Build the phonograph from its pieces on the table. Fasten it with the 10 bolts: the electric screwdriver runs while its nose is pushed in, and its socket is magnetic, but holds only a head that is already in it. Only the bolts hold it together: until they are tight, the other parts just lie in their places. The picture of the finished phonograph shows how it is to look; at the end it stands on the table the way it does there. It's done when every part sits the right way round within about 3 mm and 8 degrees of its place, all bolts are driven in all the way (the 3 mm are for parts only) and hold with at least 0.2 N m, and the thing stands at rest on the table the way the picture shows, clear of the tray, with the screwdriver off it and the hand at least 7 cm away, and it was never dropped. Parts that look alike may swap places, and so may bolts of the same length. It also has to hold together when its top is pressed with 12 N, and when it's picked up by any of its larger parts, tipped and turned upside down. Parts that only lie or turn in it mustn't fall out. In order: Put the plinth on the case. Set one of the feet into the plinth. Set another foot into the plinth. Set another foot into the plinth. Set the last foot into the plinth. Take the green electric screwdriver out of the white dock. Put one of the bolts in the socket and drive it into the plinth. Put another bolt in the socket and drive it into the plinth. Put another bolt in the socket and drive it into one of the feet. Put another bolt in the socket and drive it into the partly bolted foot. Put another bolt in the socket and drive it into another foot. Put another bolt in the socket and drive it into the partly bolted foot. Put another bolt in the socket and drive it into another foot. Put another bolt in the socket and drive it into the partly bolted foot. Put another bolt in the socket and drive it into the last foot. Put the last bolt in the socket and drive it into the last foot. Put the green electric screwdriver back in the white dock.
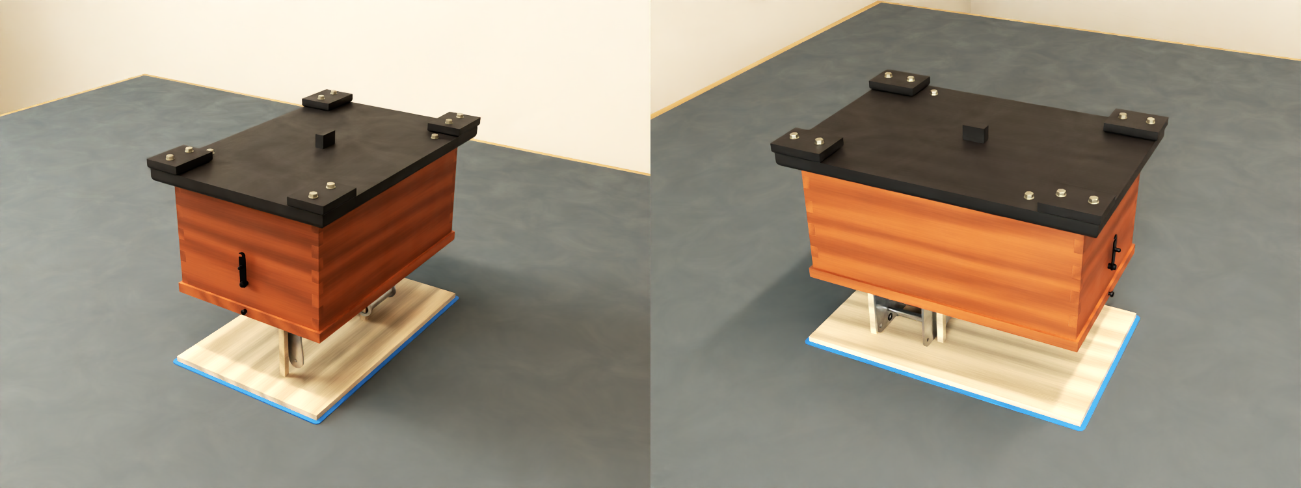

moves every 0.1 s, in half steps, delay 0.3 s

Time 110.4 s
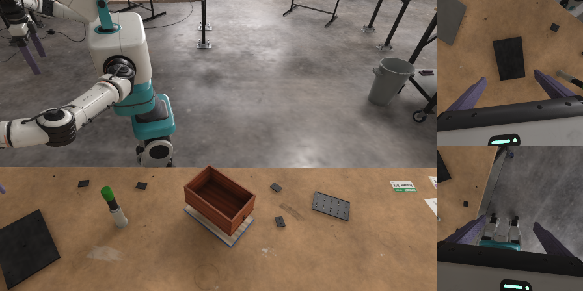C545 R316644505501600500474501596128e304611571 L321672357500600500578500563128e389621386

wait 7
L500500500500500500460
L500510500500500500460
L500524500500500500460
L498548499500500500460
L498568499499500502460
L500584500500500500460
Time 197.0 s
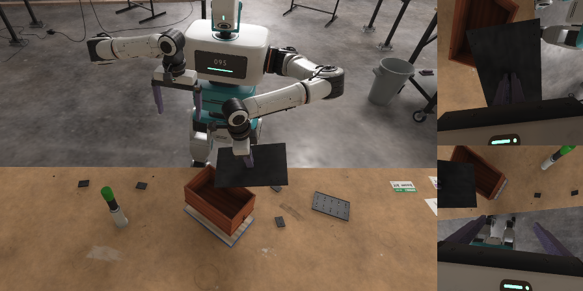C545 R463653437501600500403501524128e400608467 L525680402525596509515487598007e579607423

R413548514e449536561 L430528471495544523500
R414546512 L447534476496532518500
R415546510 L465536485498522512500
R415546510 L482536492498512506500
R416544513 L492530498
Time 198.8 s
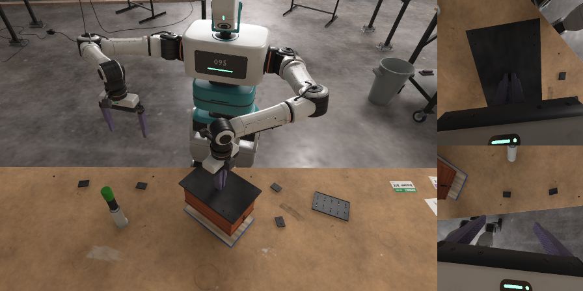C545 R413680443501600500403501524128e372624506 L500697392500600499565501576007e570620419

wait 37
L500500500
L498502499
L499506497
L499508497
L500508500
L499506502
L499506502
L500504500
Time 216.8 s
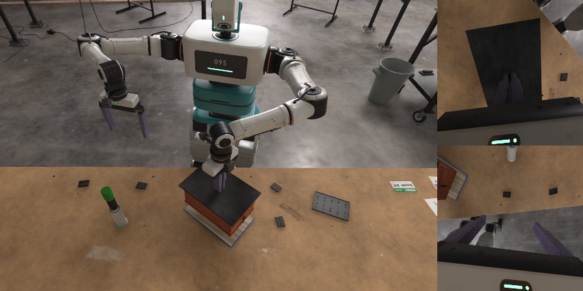C545 R413680443501600500403501525128e372624506 L500700392500600499565501576007e570622418

R505572477500558500460e504516480
R504580476500562500460 L499498502
R503578472497564501476 L500492500
R504580474498564499500 L499488502
R506580475498564499500 L500476500
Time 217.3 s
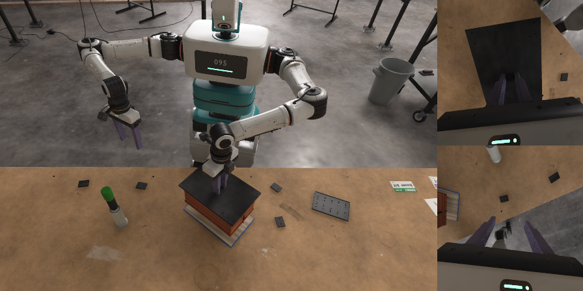C545 R414694439501600501419500558069e373627502 L500701392500600499564500576024e570622418

R505580477500566500500 L508464502
R505578478500566500500 L522458505
R503576478497562501500e513524473 L541460509
R503576478497556501500 L565468515
R502568480498546499500 L586478521
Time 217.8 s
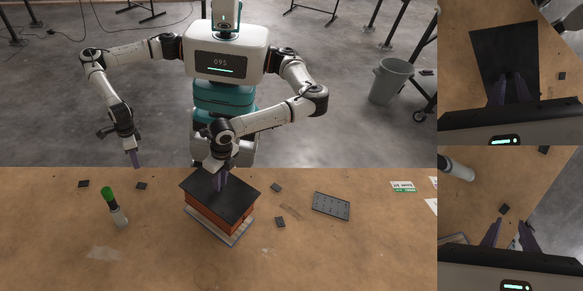C545 R415715431501600501467500594045e376634494 L501695392500600499565501576024e571620419

R502558486498534499500 L596480523
R501544490497520501500 L601482526
R499528496 L601486526
R500516500500502500500 L600488528
L602484529e586500553
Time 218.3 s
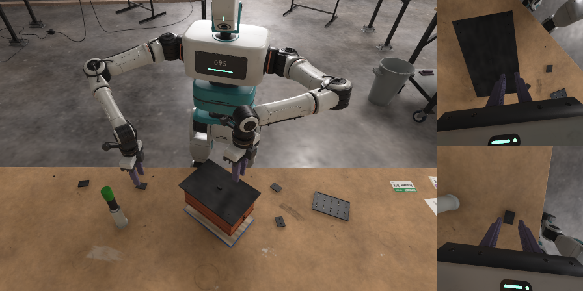C545 R416735426501600500514500599045e380642487 L519687396499600499565501576024e590616424

L599480526
R500500500 L589482523
L572486519
L549490512
L526494504
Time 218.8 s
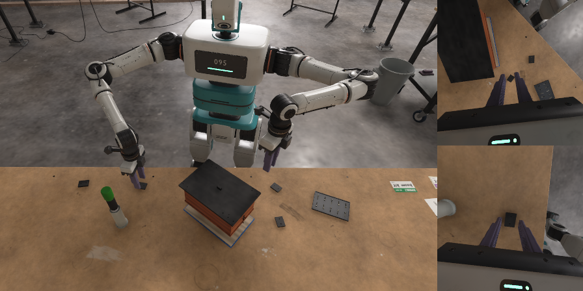C545 R416739425500600500518500598045e381643486 L546683404499600498565502576024e615617438

L510498501
hold
hold
hold
hold
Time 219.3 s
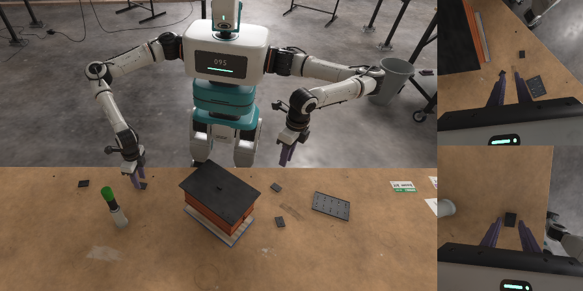C545 R416739425500600500518500598045e381643486 L558680407500600499565501576024e623619445

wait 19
R500502500
R502510501
R502520501500498500500
R502528501
R502526501500500500460
R502516501498500499460
R500508500498500499460
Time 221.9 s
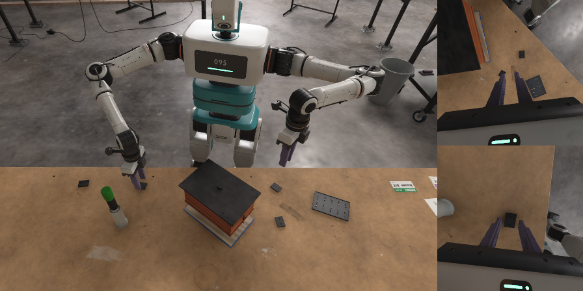C545 R416741425500600500518500598045e381644486 L558680407500600499565501576024e623619445

hold
R500500500500500500490
R500500500500500500490
R500500500500500500490
hold
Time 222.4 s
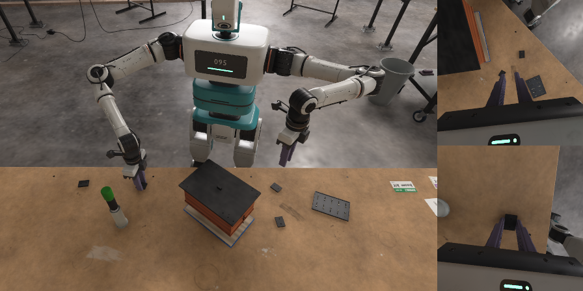C545 R416745426501600499518501598030e382646486 L558680407500600499565501576024e623619445

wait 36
R500498500
R500492500
R502482501
R506468500
R515456499502504501500
R531444495502508501500
R550436495500510500500
R564432496500512500500
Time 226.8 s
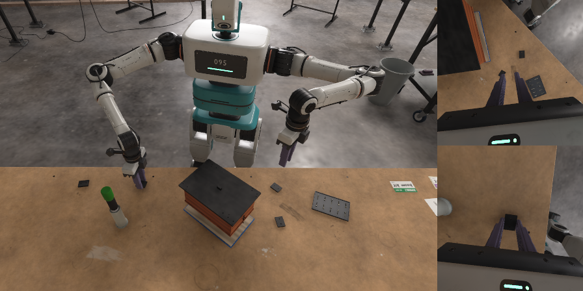C545 R417741426501600499518501598030e381645486 L558680407500600499565501576024e623619445

R571432496502514501500
R572430492503516499500
R574430492501516498500
R575430495500514500500e528468459
R575430495500514500500 Le501498503
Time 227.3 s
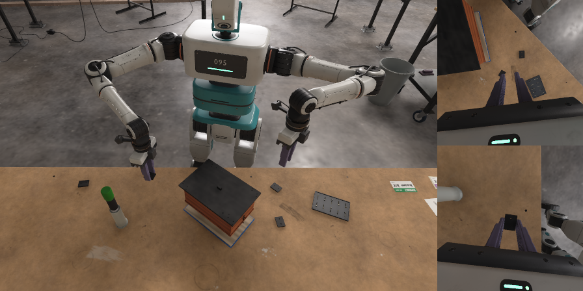C545 R430724424500600499528501596030e383639481 L558680407500600499565501576024e623619445

R575428495500514500500
R575428495500516500500
R575430497501516498500
R577434495501516498500
R581444497500514500500
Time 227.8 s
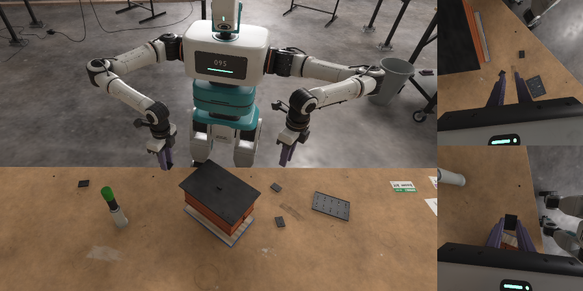C545 R451704423500600499541501591030e392631470 L558680407500600499565501576024e622619445

R585458496500514500500
R592476496500514500500
R589496497500514500500
R578516498501514498500
R558530498501512498500
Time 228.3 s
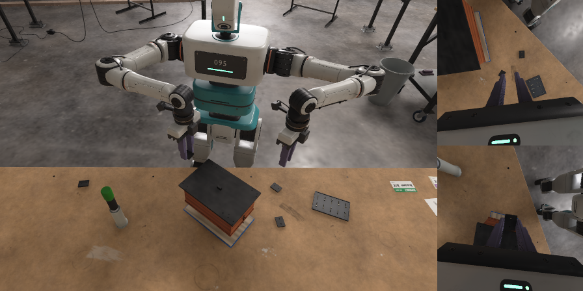C545 R472688422500600499554501584030e406623459 L558680407500600499565501576024e622619445

R535540497498508499500
R516540497498504499500
R506528500
R503514499
R500506500
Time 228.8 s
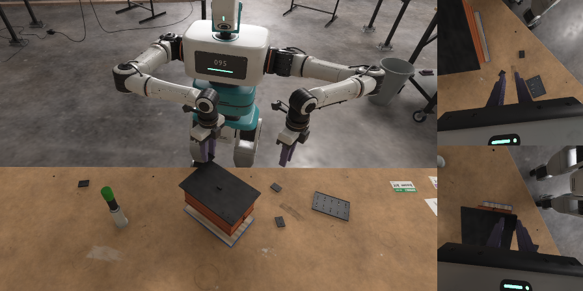C545 R490693422499600500563501577030e421625451 L558680407500600499565501576024e622619445

R500502500
hold
hold
hold
hold
hold
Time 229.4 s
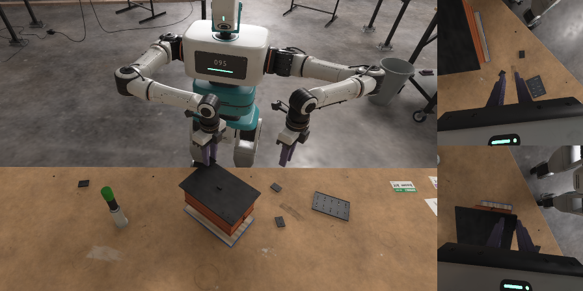C545 R491697422500600500564500577030e422627451 L558680407500600499565501576024e622619445

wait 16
R500502500499500497500
R500506500497500497500
R500510500495502496500
R500512500494502494500
R500512500494500494500
R500508500
R500510500
R500512500
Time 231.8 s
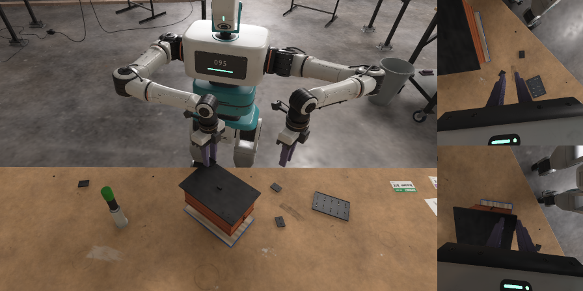C545 R491699422503600496564501577030e419628452 L558680407500600499565501576024e622619445

R500514500
hold
R502516501
R502518501
hold
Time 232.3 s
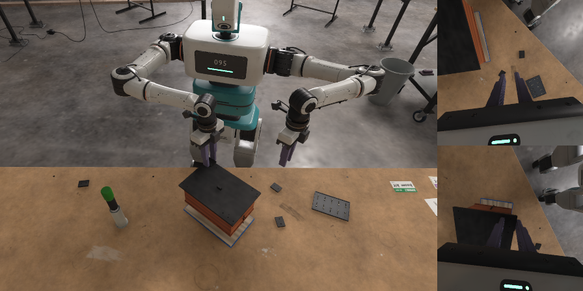C545 R491699422505600495564501577030e418628452 L558680407500600499565501576024e622619445

R501518503
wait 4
R501516503
R500512500
R500510500
R500508500
R499508502
hold
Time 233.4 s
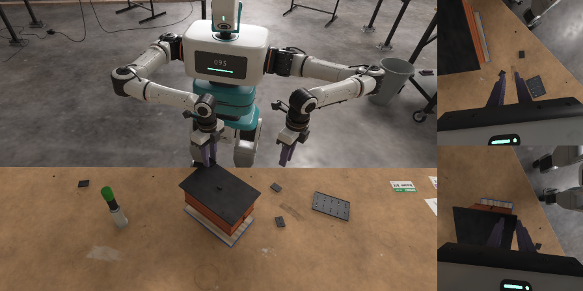C545 R491699422505600494564501577030e418628452 L558680407500600499565501576024e622619445

hold
R499510502
hold
R499512502
hold
R499516502
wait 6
R499514502
R499510502
R499508502
R499506502
hold
R499508502
hold
R499510502
R499512502
R499514502
hold
R499516502
hold
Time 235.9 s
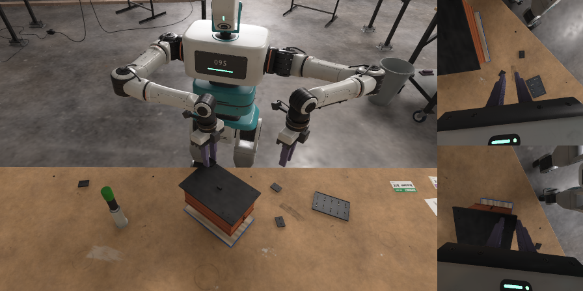C545 R491699422505600494564501577030e418629452 L558680407500600499565501576024e622619445

hold
hold
hold
hold
hold
R497514501
R497510501
hold
R497508501
hold
R497508503
R497510503
hold
R497512501
hold
R497514501
R497516501
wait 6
R497512501
R497510501
R497508501
hold
hold
hold
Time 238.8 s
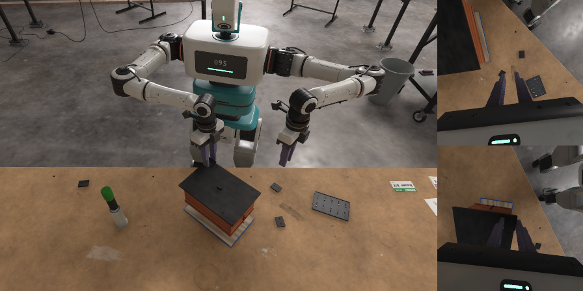C545 R491699422505600494564501577030e418629452 L558680407500600499565501576024e622619445

R497510501
hold
R497512501
R497514501
hold
R497516501
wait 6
R497512501
R499508502
R499508504
hold
hold
hold
R499510504
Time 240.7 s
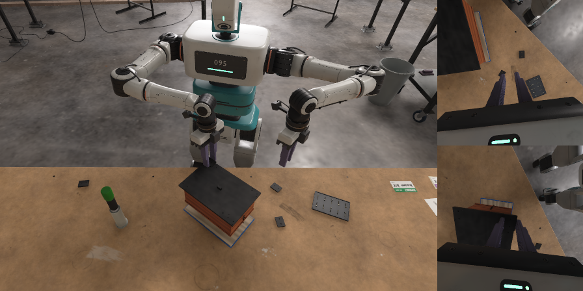C545 R491699422505600494564501577030e418629452 L558680407500600499565501576024e622619445

hold
R499512504
hold
R497514503
R497516501
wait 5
R497514501
R497512501
R497508501
hold
hold
hold
hold
R497510501
R497512501
hold
R497514503
R497516503
hold
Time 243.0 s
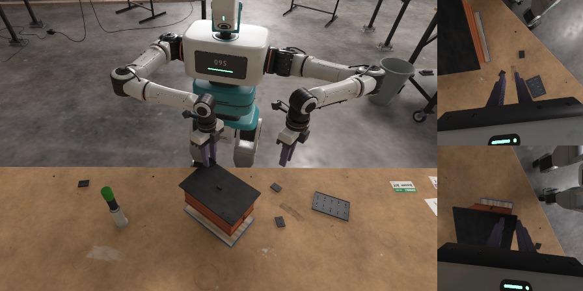C545 R491699422505600494564501577030e418629452 L558680407500600499565501576024e622619445

hold
hold
hold
hold
hold
hold
hold
hold
hold
hold
hold
hold
hold
hold
hold
hold
hold
hold
hold
hold
hold
hold
hold
hold
hold
hold
hold
hold
hold
hold
hold
hold
hold
hold
hold
hold
hold
hold
hold
hold
hold
R497516501
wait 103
R497514501
R497510501
R497506501
R497500501
R497494501
R503488499
R505490497
R505494497
hold
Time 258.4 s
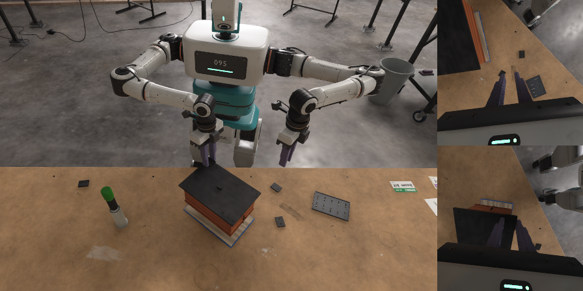C545 R491699422505600495564501577030e417628453 L558680407500600499565501576024e622619445

hold
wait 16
R502502501
R502506501
R502510501
R500508500
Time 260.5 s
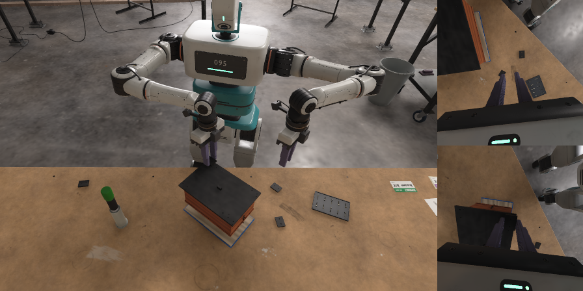C545 R491697422505600495564501577030e418628452 L558680407500600499565501576024e622619445

R500506500
hold
R502502501
R500502500
R500502500
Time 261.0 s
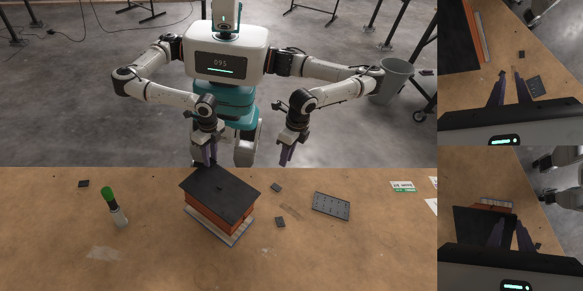C545 R492699422505600495564501577030e419628452 L558680407500600499565501576024e622619445

R500504500
hold
R500506500
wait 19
R497502501
R497500501
R497498501
R500496500
R500498500
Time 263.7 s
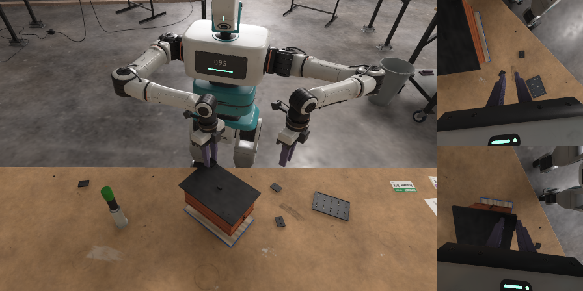C545 R492699422505600494564501577030e418629452 L558680407500600499565501576024e622619445

R500502500
hold
R500502500
R500504500
R502504501
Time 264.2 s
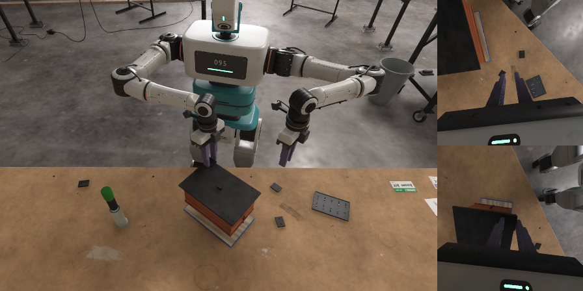C545 R492699422505600495564501577030e418629452 L558680407500600499565501576024e622619445

R502504501
R500504500
hold
hold
hold
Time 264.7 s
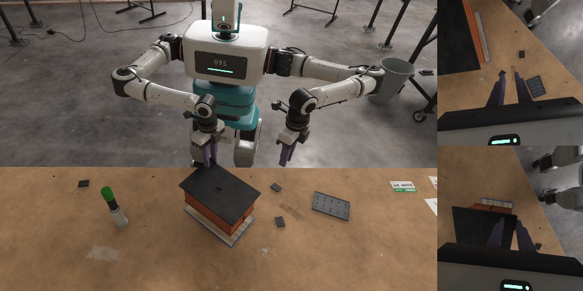C545 R492699422504600494564502577030e419629452 L558680407500600499565501576024e622619445

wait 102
R500504500500500500515
R500504500500500500511
hold
hold
hold
hold
hold
hold
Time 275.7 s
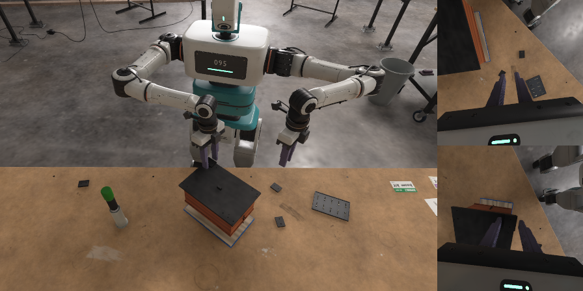C545 R492700422504600495564502577044e419629452 L558680407500600499565501576024e622619445

R500498500
R500496500
R500490500
R497480501
R491472501
R480470502500498500500
R461478504502494501504
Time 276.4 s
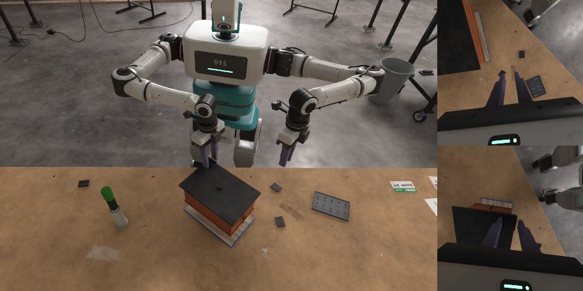C545 R492699422504600494564501577041e419629452 L558680407500600499565501576024e622619445

R437490505502488501500
R417500503499486502500
R405510503499484502500e431500545
R399514505501484503500
R398512505501484503500
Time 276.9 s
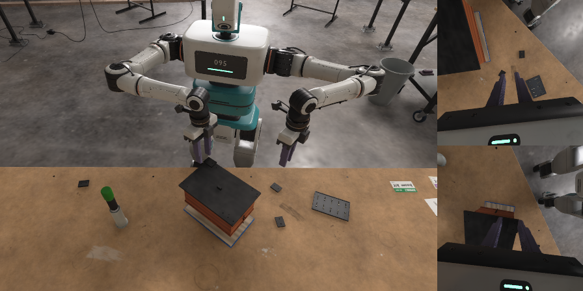C545 R483693422504600495560501580041e411626456 L558680407500600499565501576024e623619445

R397514507501482503500
R397518507501482503500
R399524505501484503500
R404530505501484503500e457508555
R406532505501482503500
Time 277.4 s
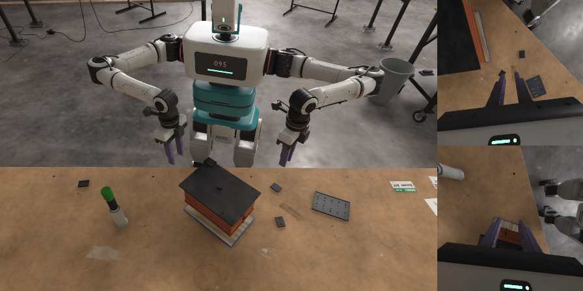C545 R456696423504600495547502588045e392628470 L558680407500600499565501576024e622620445

R405532507501482503500
R403534507501484503500
R406536505499484502500
R405536503499482502500
R405538503501482503500
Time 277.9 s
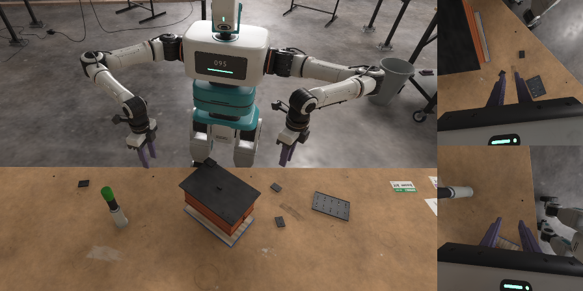C545 R430704425503600497532502595045e380631485 L558680407500600499565501576024e622619445

R405538503501484503500e489506528
R406538505501484503500
R406536503499482502500
R406536505499482502500
R406534505499482502500
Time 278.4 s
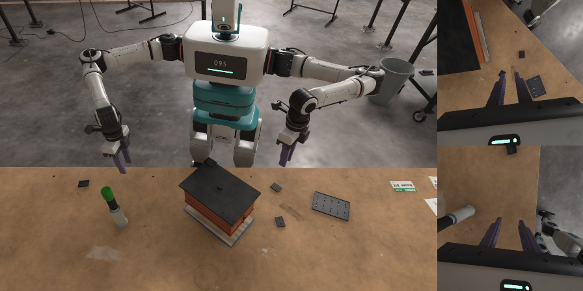C545 R404714425502600498517501599045e375634496 L558680407500600499565501576024e622619445

R406532505499482502500
R406534503501484503500
R406534505501484503500
R410536505499484502500e507510485
R417540503499484502500
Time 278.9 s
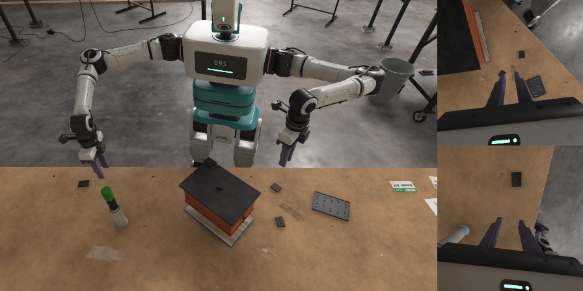C545 R378723426502600499500501600045e374638500 L558680407500600499565501576024e622619445

R434540502499486502500
R455540502499492502500
R475530500499496504500
R489522501
R498512499
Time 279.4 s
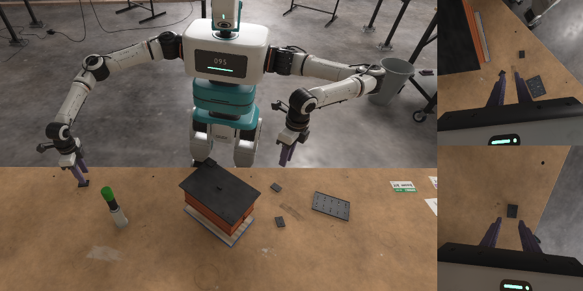C545 R355734428502600500486501599045e376642495 L558680407500600499565501576024e623618445

R500506500500500500500
hold
hold
hold
hold
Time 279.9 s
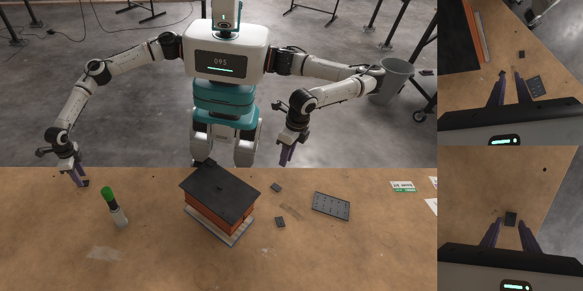C545 R352739428501600499484501599045e378645493 L558680407500600499565501576024e623618445

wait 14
R500506500
R500516500
R500524500
R500528500500498500460
R500524500499498502460
R498512499499500502460
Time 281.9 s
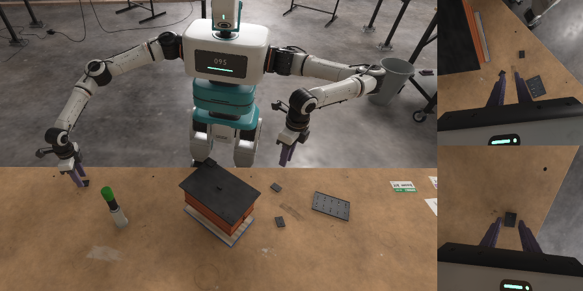C545 R352740428501600499484501599045e378646493 L558680407500600499565501576024e623618445

R497504501
R500502500500500500490
R500502500500500500490
R500502500500500500490
hold
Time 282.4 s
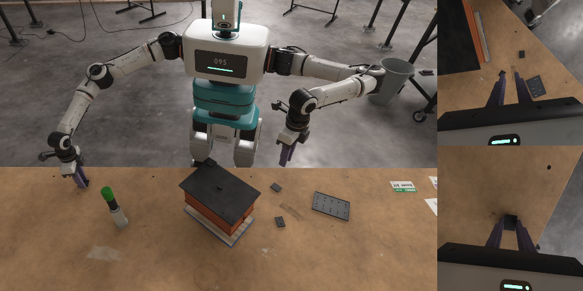C545 R352745428500600499483501599031e379648492 L558680407500600499565501576024e623618445

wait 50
R500498500
R502492501
R503480499
R507468498500502500500
R521456492501506498500
R538450487501508498500
R554448482500512500500
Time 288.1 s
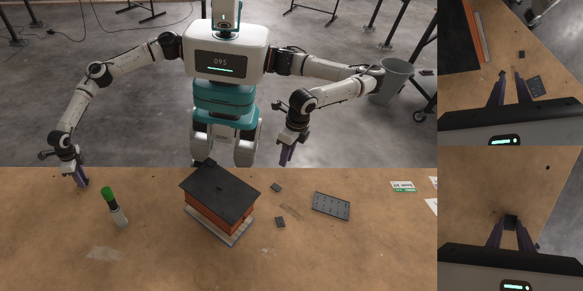C545 R352742428500600499483501599031e378647493 L558680407500600499565501576024e623618445

R571448477500514500500
R579446475501516498500
R581446476501518498500
R583446476501518498500
R583446478501518498500e506474481
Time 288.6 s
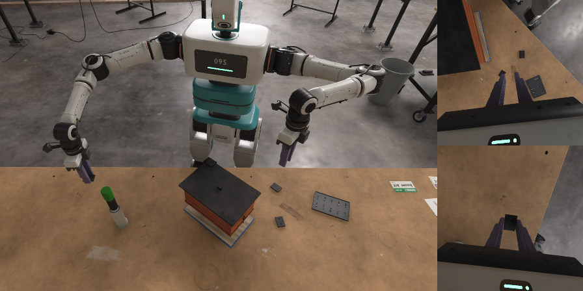C545 R366729423500600499494501600031e376640495 L558680407500600499565501576024e623618445

R583448476501518498500 Le500506500
R584452475500518500500e512480468
R586454475502518501500 Le500508500
R586448475501518498500
R586452480501518498500e521480462
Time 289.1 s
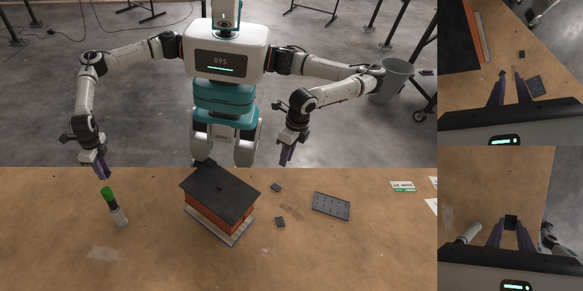C545 R388714417500600499511501599031e377635492 L558681407500600499565501576024e623618445

R586446475500516500500 Le499500502
R586448475500516500500e529476457
R585452479501518498500
R583448476501518498500
R583454478501518498500
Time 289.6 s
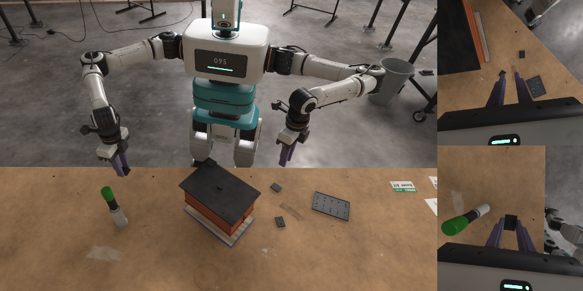C545 R412701411500600499527501596031e382630482 L558681407500600499565501576024e623618445

R586460475500518500500
R589472472500516500500
R591484471500516500500
R594494469498518499500
R596500470498518499500
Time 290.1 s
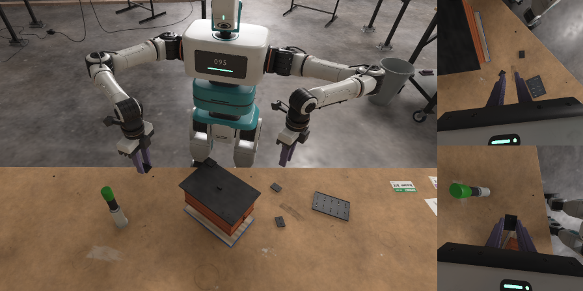C545 R435688405500600500543500590031e393624469 L558680407500600499565501576024e622618445

R595504472498518499500
R584512475498516499500e564498464
R565524481498514499500
R544534489498512499500
R525542495
